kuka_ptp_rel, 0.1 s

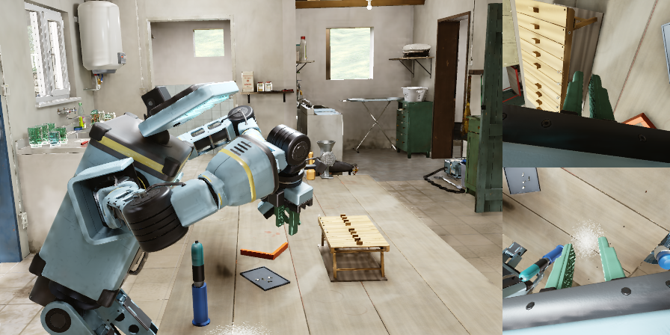R joints 132 66 -81 99 -65 98 -2, 476 -337 1064, -1 33 -94, 65 -71 -26, 32. L joints 143 21 -119 120 -121 69 15, 529 77 931, 63 2 -77, -77 6 -63, 10. Torso joints 381. Base. Camera 412 -1387 1416, -1 98 -20, 100 1 -3

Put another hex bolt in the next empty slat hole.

L: PTP_REL {A1 0.33, A2 -1.03, A3 -1.00, A4 0.89, A5 -0.44, A6 -0.59, A7 -4.78}
